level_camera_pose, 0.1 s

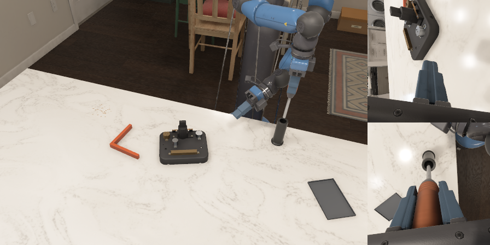R 368 645 884, 0 100 0, 33 0 95, 32. L 206 823 944, -77 47 -43, 39 88 27, 0. Base. Camera 1674, 0 68 74, 100 0 0
R592661471500600500533500595032 L551706486423547457539588527000 B500500500

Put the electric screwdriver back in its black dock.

R592665471500600500533500595000
